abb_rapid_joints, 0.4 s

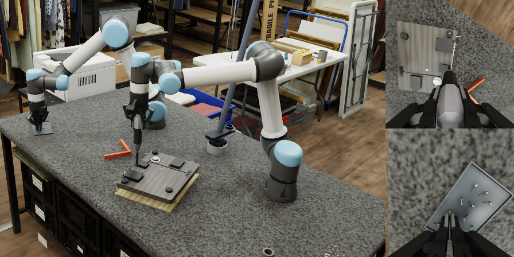R joints -41 28 105 132 89 -144, 586 -697 28, 1 2 -100, -97 -22 -1, 2. L joints 38 18 82 100 90 68, 466 -68 260, 1 0 -100, 50 -87 0, 32. Camera 1482 1122 1032, -67 -59 -44, -69 72 9
T_ROB_R: MoveAbsJ [-41.1,27.9,105.4,132.1,89.0,-144.1], vmax, fine, tool0;
T_ROB_R: g_MoveTo 2.0;
T_ROB_L: MoveAbsJ [38.0,18.3,81.6,100.2,90.0,67.8], vmax, fine, tool0;
T_ROB_L: g_MoveTo 32.2;

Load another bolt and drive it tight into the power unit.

T_ROB_R: MoveAbsJ [-41.2,28.0,105.4,132.2,88.9,-144.1], vmax, fine, tool0;
T_ROB_R: g_MoveTo 0.0;
T_ROB_L: MoveAbsJ [38.0,18.1,81.7,100.3,89.8,67.7], vmax, fine, tool0;
T_ROB_L: g_MoveTo 22.4;
